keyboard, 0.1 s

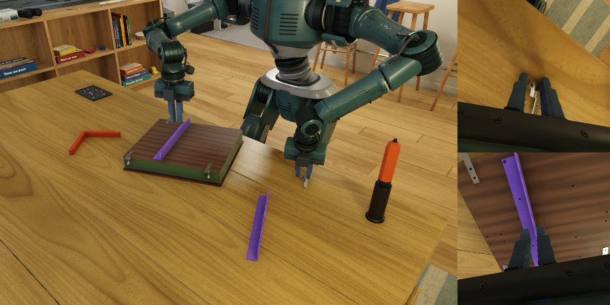R -162 537 1075, 0 100 0, 96 0 -27, 11. L 221 646 933, 8 96 26, 95 0 -31, 20. Base. Camera 661, 0 52 85, 100 0 0

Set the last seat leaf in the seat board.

L> x20
